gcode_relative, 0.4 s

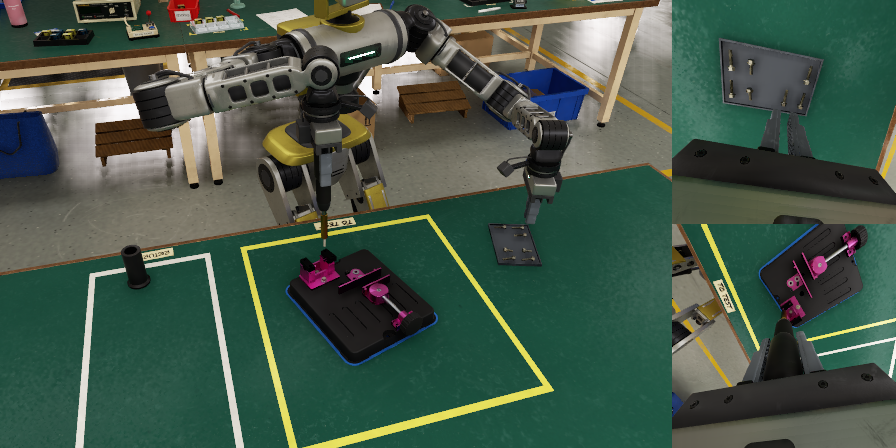R 340 -272 262, 0 0 -100, 92 -38 0, 34. L 510 186 64, -1 0 -100, -74 68 1, 12. Base. Camera 1107 -809 841, -64 48 -60, 60 80 0

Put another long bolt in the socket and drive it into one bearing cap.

T1 G91 G1 X0.4 Y-15.4 Z7.6 A0.0 B0.0 C0.0 S24.3
